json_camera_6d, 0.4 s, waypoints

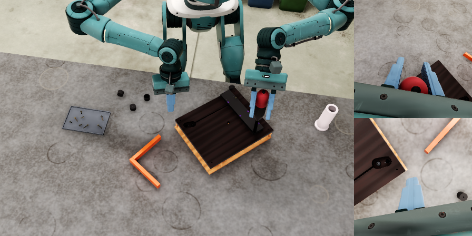R -22 -35 1185, -2 76 65, -98 11 -16, 0. L 233 -11 1008, -11 98 15, -97 -14 19, 34. Base. Camera 1830, 0 -54 -84
{"right": {"position": [-0.022, -0.035, 1.185], "rotation": [0.198, 0.638, -0.744, -0.980, 0.114, -0.163], "gripper": 0.000}, "left": {"position": [0.233, -0.011, 1.008], "rotation": [-0.211, 0.123, -0.970, -0.971, -0.142, 0.193], "gripper": 0.034}, "base": [0.000, 0.000, 0.000]}

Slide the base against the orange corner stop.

{"right": {"position": [0.010, -0.023, 1.170], "rotation": [-0.309, 0.596, -0.741, -0.940, -0.307, 0.145], "gripper": 0.000}, "left": {"position": [0.231, -0.012, 1.010], "rotation": [-0.213, 0.108, -0.971, -0.970, -0.140, 0.197], "gripper": 0.010}, "base": [0.000, 0.000, 0.000]}
